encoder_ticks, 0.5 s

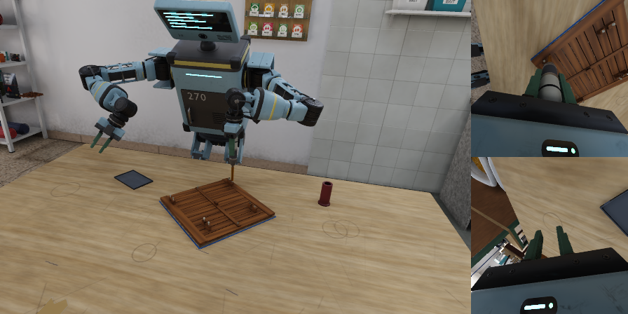R joints 104 58 -101 123 -141 93 -133, 491 -352 135, 46 -45 -77, -24 77 -59, 28. L joints 91 49 -68 121 80 -102 -23, 422 217 177, 0 1 -100, 100 -1 0, 31. Torso joints 435. Base. Camera 1493 474 646, -89 -20 -41, -24 97 4
3233,2711,899,3444,440,3103,533,28,3085,2605,1276,3420,2958,888,1788,31,435,0,0,2048

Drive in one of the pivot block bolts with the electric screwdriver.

3234,2711,899,3443,440,3104,532,28,3079,2605,1272,3417,2952,893,1785,0,435,0,0,2048
